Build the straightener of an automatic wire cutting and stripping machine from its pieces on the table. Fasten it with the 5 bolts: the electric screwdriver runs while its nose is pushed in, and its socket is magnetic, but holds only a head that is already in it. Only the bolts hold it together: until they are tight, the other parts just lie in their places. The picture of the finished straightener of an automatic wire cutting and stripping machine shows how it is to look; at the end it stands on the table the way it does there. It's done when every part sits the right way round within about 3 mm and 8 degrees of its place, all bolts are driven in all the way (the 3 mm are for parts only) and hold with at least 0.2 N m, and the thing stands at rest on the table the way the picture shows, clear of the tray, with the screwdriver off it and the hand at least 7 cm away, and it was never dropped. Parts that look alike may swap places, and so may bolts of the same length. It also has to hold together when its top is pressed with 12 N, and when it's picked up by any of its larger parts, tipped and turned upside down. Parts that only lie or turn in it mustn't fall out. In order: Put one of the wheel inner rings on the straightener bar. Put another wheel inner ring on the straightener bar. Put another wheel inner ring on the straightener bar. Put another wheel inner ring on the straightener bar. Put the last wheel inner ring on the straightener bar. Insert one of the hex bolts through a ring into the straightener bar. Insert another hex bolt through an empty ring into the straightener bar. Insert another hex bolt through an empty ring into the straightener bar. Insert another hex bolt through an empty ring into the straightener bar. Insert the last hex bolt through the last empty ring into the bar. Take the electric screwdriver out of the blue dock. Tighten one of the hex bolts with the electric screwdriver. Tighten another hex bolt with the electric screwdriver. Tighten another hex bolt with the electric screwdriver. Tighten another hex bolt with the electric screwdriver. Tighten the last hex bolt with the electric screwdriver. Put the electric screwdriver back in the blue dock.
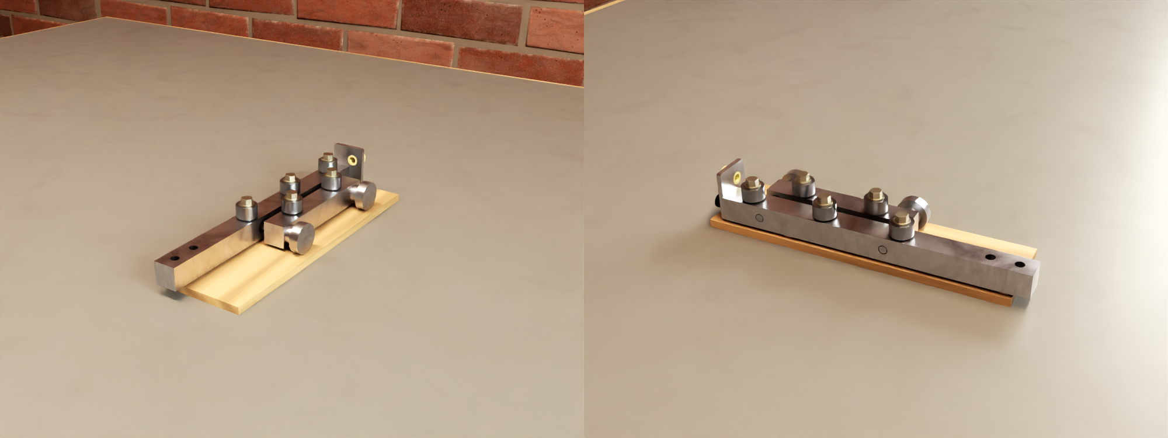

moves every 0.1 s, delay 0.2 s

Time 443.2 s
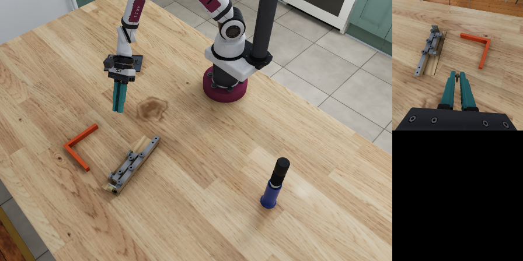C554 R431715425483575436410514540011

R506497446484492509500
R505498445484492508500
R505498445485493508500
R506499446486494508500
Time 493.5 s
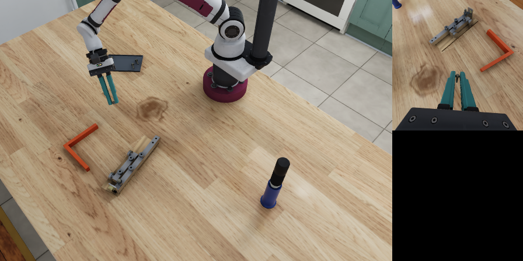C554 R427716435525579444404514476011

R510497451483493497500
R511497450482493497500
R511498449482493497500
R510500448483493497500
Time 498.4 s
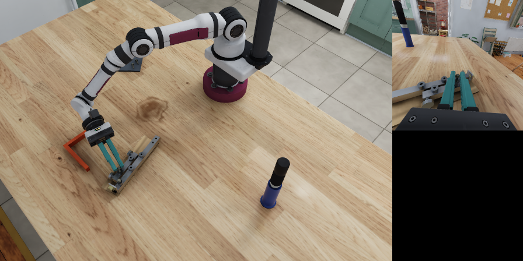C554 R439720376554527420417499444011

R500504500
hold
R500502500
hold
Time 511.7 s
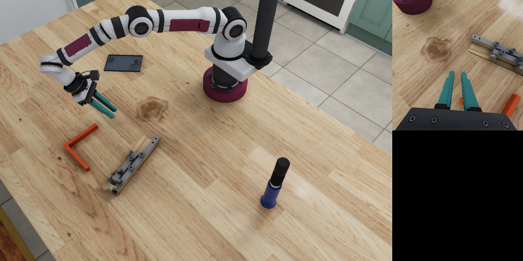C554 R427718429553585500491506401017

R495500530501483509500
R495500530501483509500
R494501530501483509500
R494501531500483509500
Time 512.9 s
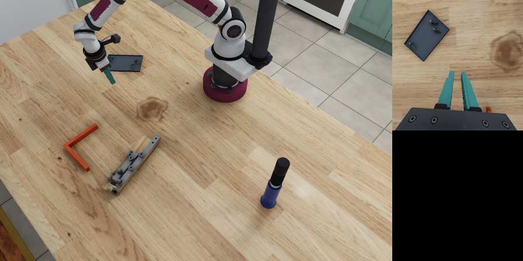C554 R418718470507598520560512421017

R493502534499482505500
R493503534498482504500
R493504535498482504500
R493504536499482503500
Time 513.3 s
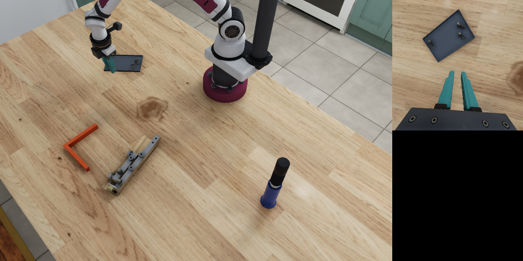C554 R415719485495598517578514439017

R493504536499482503500
R493506537499482503500
R493508537499482503500
R493510534500483502500
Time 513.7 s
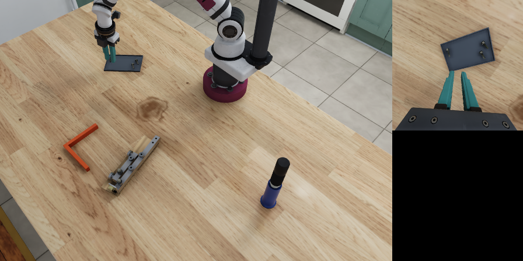C554 R412721500487599511591516463017

R494511530501486502500
R495513522500489502500
R497515512500493501500
R498512505501497500500
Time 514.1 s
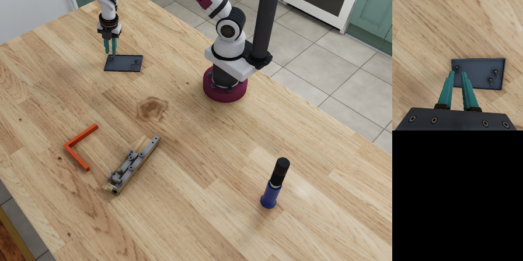C554 R409725514482598506597518485017

R499506501501499500500
hold
hold
hold
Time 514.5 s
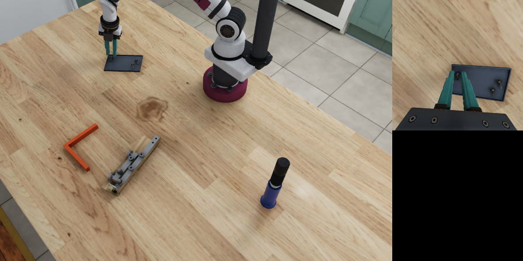C554 R408729517482598506598518490017

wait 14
R500503500
R499507500
R499508501
R500507500500500501490
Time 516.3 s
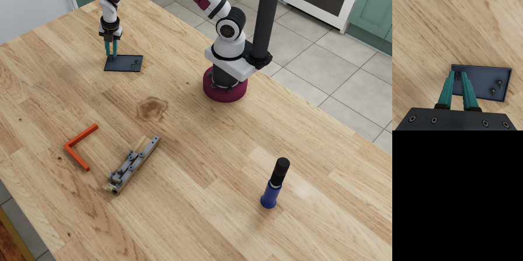C554 R408730517482598506598519490017

R500505500
R500502500500500500500
hold
hold
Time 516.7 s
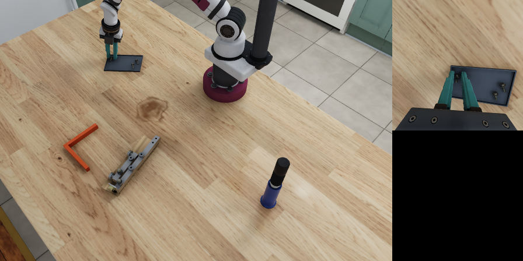C554 R408733517481598506598519490011

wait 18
R500499500
R500495500
R500490499
R502485493503498499500
R504482484506496498500
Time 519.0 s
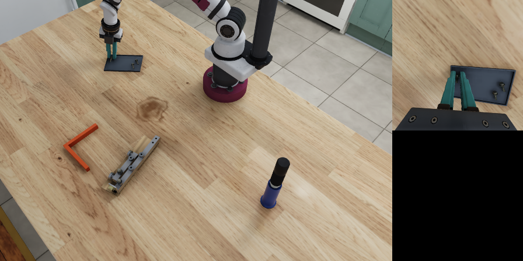C554 R408732517481598506598519490011

R508484472509495497500
R510486462511493497500
R511489457512492497500
R512491455513492498500
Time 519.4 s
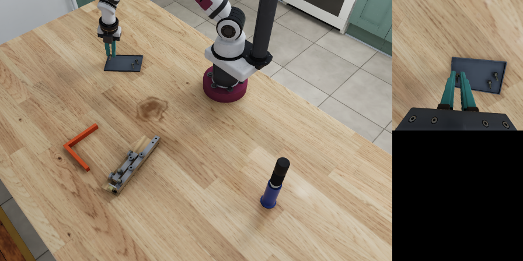C554 R410725510482598514598518497011

R514492453514492498500
R514493452514491498500
R514494453514491499500
R514495454514491500500
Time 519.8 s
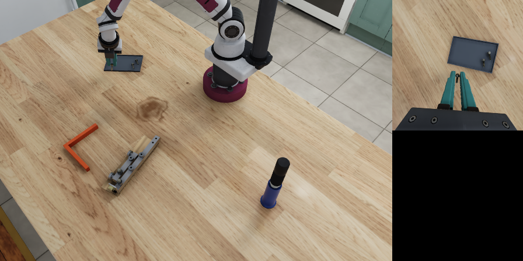C554 R415720490482593531598515512011

R513496455514491501500
R512496456514490501500
R512496456515490502500
R512497456515491503500
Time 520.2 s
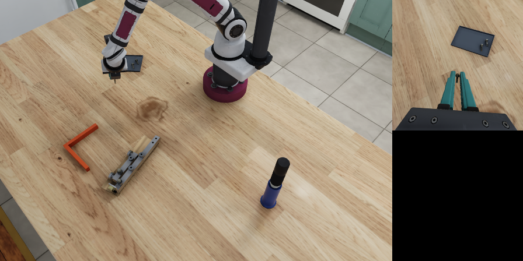C554 R421717470475584548595512529011

R513498456514490503500
R513498456513490504500
R513498455513490504500
R514498455514490505500
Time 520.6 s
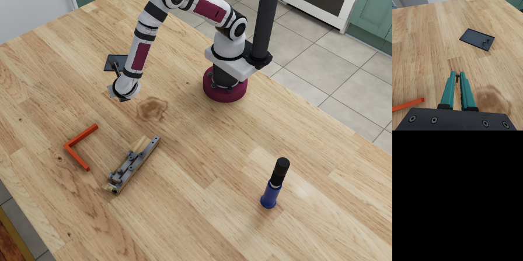C554 R426716453465572560590509543011

R514498455514490506500
R513498456513490506500
R512499455512489506500
R512499453512489507500
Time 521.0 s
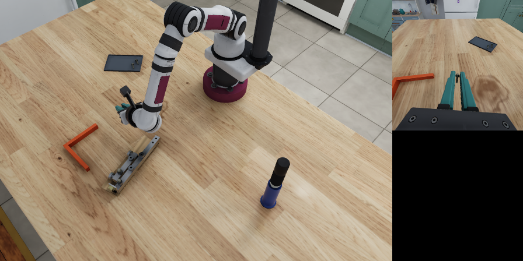C554 R433714430448553567581505559011

R512499452512489508500
R512500452511489509500
R512503455510490508500
R510505461509491507500
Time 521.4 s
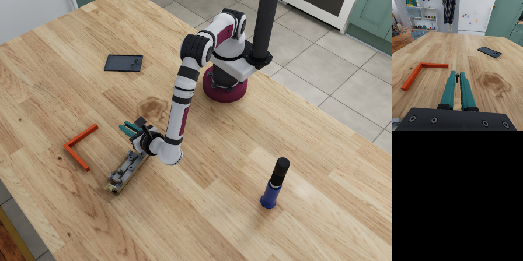C554 R439713410432534566570502571011

R508506470507492506500
R506507479505494505500
R503508488
R501509496501499500500
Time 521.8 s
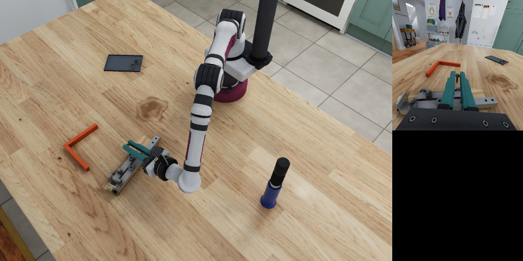C554 R444714393422517560560499580011

R500508500
R500505500
R500503500
hold
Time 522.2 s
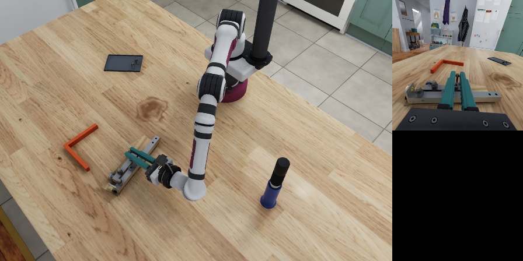C554 R445717390420514558558499581011

hold
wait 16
R500502500
R500503500
hold
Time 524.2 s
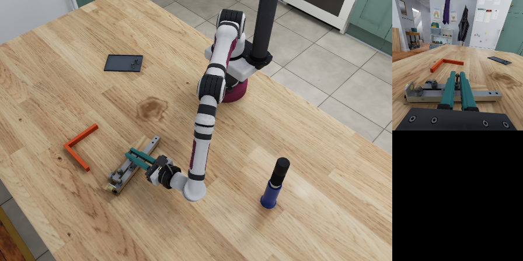C554 R445718390420514558558499581011

R500501500
R500501500
hold
R500501499
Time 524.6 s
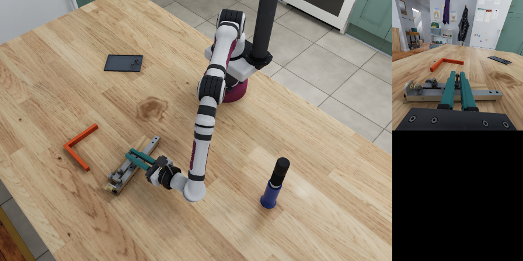C554 R445719390420514558558499581011

hold
R500500501
R499500501
hold
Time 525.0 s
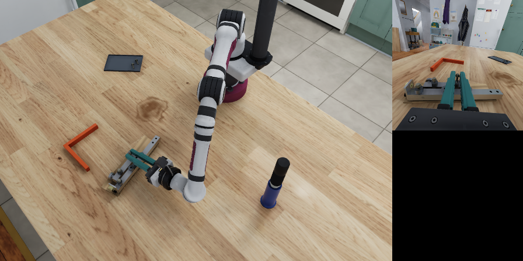C554 R445719389420514558558499581011

hold
R500501499
R501502499
R501503500
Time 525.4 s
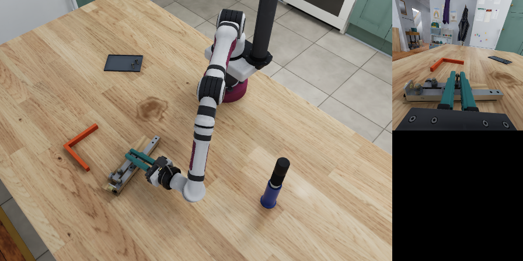C554 R444719390420514558558499581011

R500504500
R500505500
R500505500
R500504500
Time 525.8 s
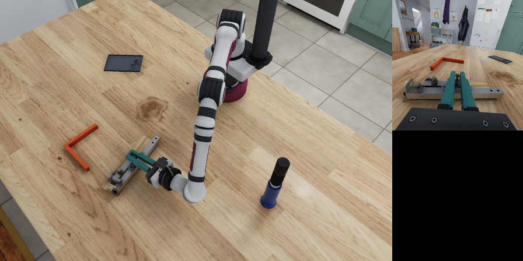C554 R445721389420514558558499581011

hold
R500501500
R500501500
R500501500
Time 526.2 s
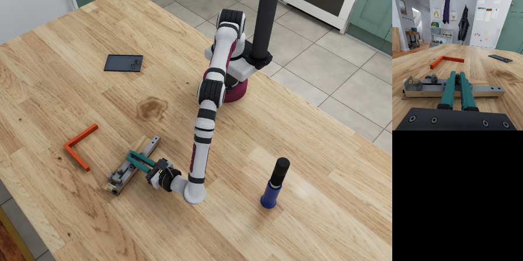C554 R445722390420514558558499581011

R500501500
hold
hold
hold
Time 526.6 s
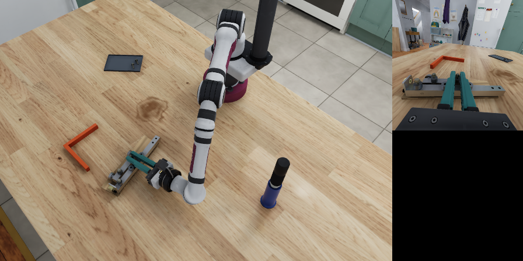C554 R445723389420514558558499581011

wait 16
R500501500500500500514
R500501500500500500506
hold
hold
hold
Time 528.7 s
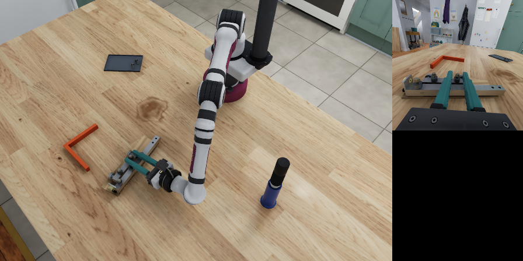C554 R445723389420514558558499581025

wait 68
R500497500
R500492500
R499491504499500499500
R498492513498501497500
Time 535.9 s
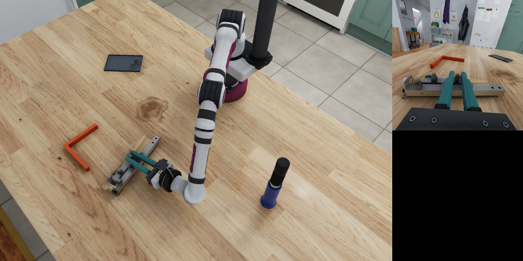C554 R445722389420514558558499581017

R498493525496503494500
R498493538493504491500
R497494546491504489500
R497496549490505487500
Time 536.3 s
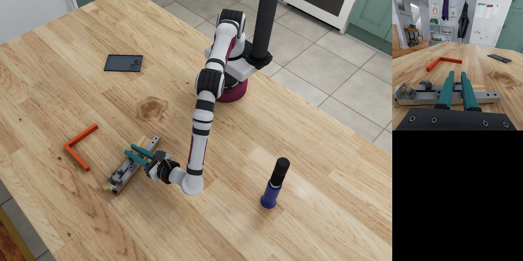C554 R444719395421520558559498581017

R497498551489506487500
R497499551489506487500
R498499551489506487500
R498500551488506487500
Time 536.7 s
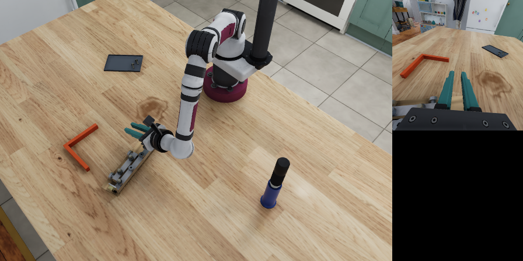C554 R442717416430542557563499578017

R498501551488506487500
R497501550488506488500
R496501549488505488500
R496501548487505488500
